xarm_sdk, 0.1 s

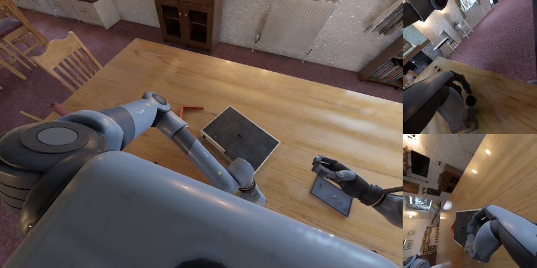R 363 -288 193, -8 100 5, 81 9 -58, 0, tips 17 39 108, 24 50 109, 6 44 72, -13 41 64. L 190 -153 -1, -1 -3 -100, 41 91 -3, 16, tips 17 -24 107, 26 -69 109, 6 -44 75, -13 -41 66. Base. Head 21 62. Camera 110 23 648, 44 17 -88, 36 -93 0
right.set_servo_cartesian([363.1, -288.4, 192.7, -85.4, -54.2, 1.0])
right.set_gripper_position(0)
right.move_thumb(17.5, 39.4, 107.7)
right.move_index(24.2, 50.4, 109.0)
right.move_middle(5.6, 43.7, 72.2)
right.move_ring(-13.2, 40.8, 64.2)
left.set_servo_cartesian([190.1, -152.8, -0.7, -178.4, 0.2, 155.7])
left.set_gripper_position(143)
left.move_thumb(16.9, -23.8, 107.4)
left.move_index(26.0, -68.7, 109.0)
left.move_middle(5.6, -44.2, 75.0)
left.move_ring(-13.2, -40.7, 66.1)
base.move(0.0, 0.0, 0.0)
head.move(21.0, 62.2)

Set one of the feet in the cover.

right.set_servo_cartesian([363.1, -288.6, 192.8, -85.4, -54.2, 1.0])
right.set_gripper_position(2)
right.move_thumb(17.8, 40.7, 107.4)
right.move_index(24.3, 49.3, 108.0)
right.move_middle(5.6, 43.7, 71.6)
right.move_ring(-13.2, 40.8, 64.3)
left.set_servo_cartesian([189.2, -153.3, 1.2, -178.2, 0.1, 155.8])
left.set_gripper_position(91)
left.move_thumb(16.9, -28.8, 107.4)
left.move_index(24.9, -63.7, 109.0)
left.move_middle(5.6, -44.2, 74.5)
left.move_ring(-13.2, -40.7, 65.6)
